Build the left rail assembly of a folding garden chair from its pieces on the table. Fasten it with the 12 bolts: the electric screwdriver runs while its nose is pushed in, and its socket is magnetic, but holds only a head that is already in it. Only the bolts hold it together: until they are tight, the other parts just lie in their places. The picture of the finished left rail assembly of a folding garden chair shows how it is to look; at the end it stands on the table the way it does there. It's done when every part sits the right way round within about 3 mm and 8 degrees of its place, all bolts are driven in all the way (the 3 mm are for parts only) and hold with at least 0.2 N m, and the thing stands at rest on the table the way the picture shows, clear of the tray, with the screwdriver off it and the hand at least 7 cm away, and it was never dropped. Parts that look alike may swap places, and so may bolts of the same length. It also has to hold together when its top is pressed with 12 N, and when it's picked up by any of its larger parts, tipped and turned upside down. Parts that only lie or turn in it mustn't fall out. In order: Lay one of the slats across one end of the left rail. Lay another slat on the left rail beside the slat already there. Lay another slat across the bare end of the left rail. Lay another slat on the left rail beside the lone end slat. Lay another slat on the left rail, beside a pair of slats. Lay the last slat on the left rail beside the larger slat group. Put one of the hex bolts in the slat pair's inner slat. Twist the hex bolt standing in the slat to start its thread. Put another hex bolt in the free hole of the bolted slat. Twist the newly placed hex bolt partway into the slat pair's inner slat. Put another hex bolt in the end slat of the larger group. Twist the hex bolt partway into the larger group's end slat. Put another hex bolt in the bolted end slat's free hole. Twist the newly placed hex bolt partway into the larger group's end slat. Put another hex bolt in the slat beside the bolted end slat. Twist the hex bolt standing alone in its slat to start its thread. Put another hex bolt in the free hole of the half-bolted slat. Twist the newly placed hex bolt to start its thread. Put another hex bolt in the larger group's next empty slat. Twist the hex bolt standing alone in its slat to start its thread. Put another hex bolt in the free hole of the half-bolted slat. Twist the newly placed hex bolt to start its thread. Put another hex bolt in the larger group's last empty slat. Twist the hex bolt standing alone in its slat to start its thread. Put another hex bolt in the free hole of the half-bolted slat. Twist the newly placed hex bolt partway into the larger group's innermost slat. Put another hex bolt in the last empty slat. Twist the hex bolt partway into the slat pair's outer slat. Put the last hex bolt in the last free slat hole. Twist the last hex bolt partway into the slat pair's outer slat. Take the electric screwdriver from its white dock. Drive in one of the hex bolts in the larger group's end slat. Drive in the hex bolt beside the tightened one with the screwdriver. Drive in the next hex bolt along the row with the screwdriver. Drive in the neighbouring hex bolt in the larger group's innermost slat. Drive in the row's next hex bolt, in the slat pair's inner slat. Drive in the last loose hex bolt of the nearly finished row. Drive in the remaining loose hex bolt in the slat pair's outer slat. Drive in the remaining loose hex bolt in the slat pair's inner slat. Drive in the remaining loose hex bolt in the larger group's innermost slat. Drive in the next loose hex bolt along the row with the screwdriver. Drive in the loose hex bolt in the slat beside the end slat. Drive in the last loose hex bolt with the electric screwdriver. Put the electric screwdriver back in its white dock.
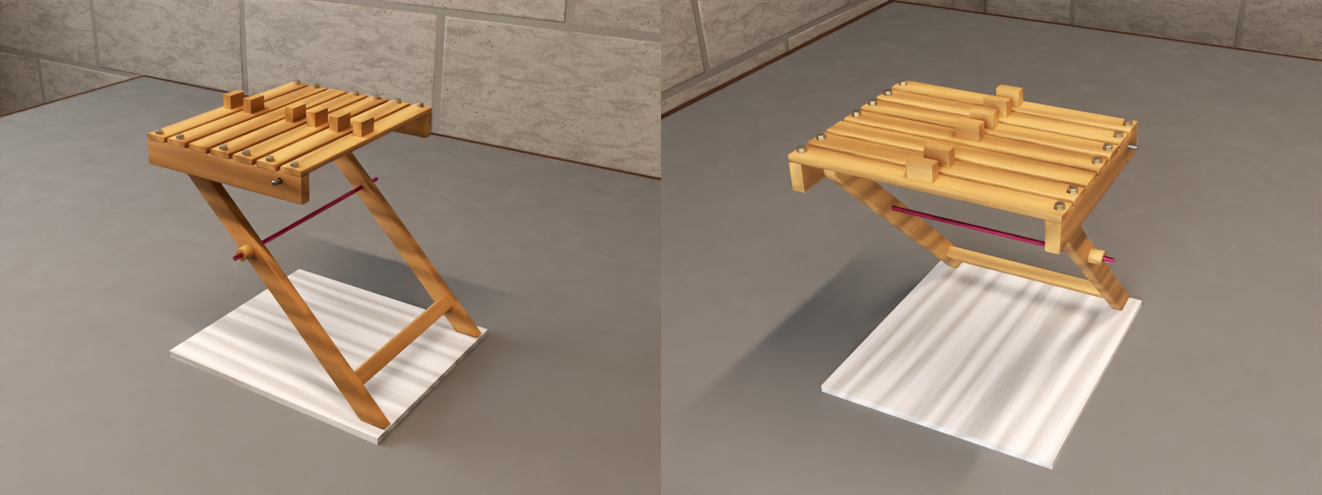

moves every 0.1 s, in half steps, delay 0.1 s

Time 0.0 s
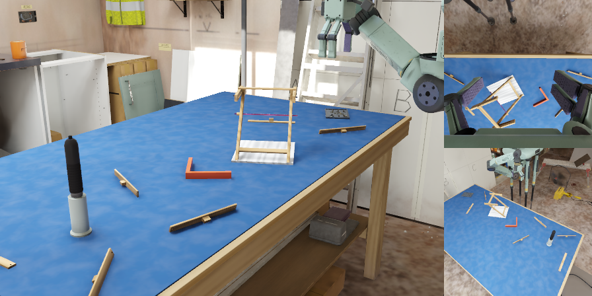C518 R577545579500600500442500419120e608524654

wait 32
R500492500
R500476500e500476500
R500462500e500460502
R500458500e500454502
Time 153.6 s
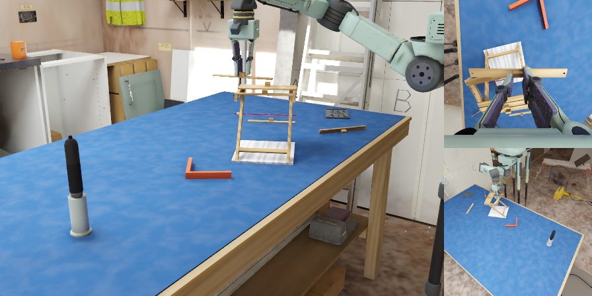C518 R521563631499600501405499532017e597524676

R574528526498476496500
R560526522500480496500
R542518516500486498500
R526514512500492498500
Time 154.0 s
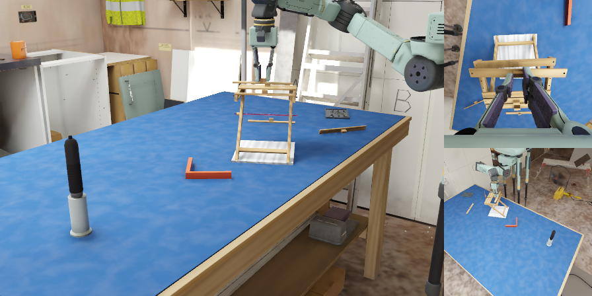C518 R534568635500600501402500519017e605526685

R512508506500496498500
hold
R502500500
hold
hold
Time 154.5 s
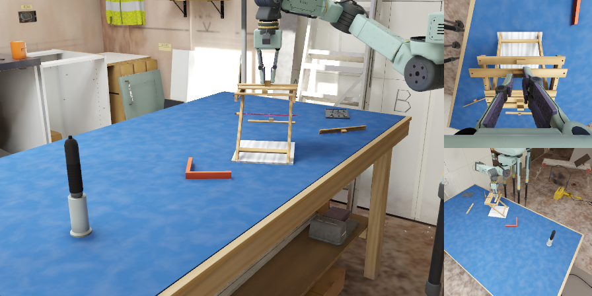C518 R536569636500600500401500517017e608527687

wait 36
R498504502
R498506502
R496508502
R496510502
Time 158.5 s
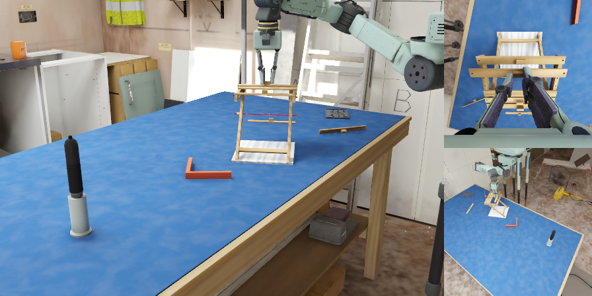C518 R536571637500600500401500517017e608528688

R496510502
R498510502
R498510502
R498510502
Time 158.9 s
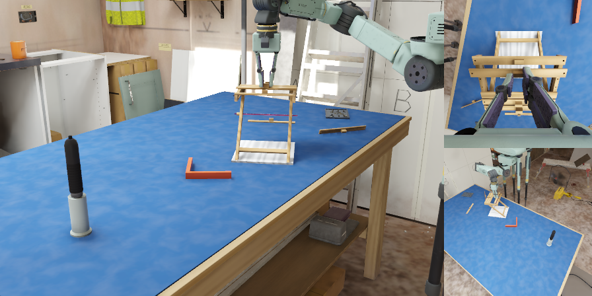C518 R535573637500600500401500516017e607529688

R498510502
R498510502
R498510502
R500510500
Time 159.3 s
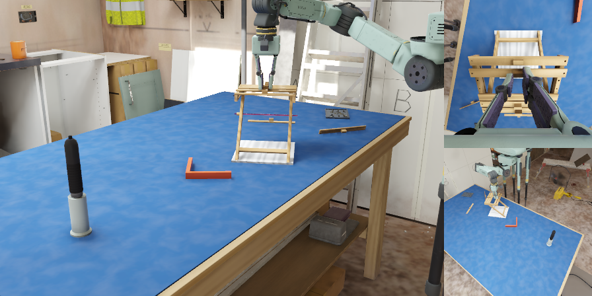C518 R535575637500600500401500517017e607530688

R500506500
R500504500
hold
R500502500
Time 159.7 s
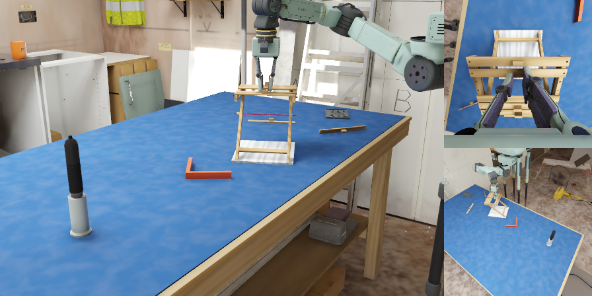C518 R535576637500600500401500517017e607530689

R500502500
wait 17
R500502500500500500514
R500502500500500500509
hold
hold
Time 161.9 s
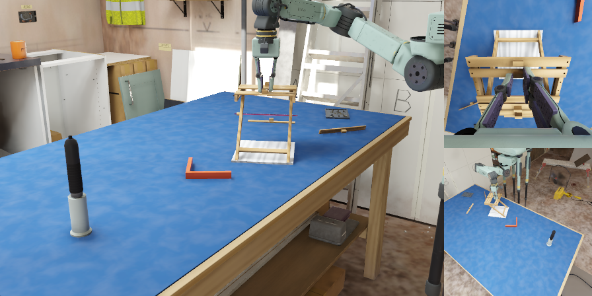C518 R535576637500600500401500517027e607531689

hold
R500496500
R500492500
R500486500
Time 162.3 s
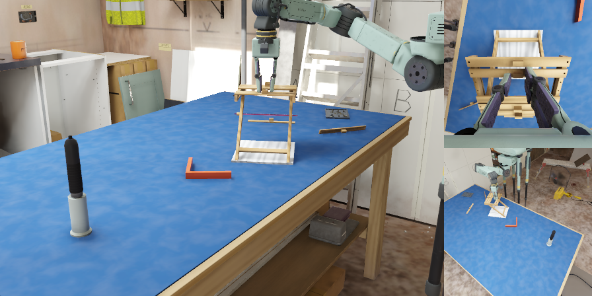C518 R535576637500600500401500517027e607530689

R498484498
R498482498
R500484500
R502486500
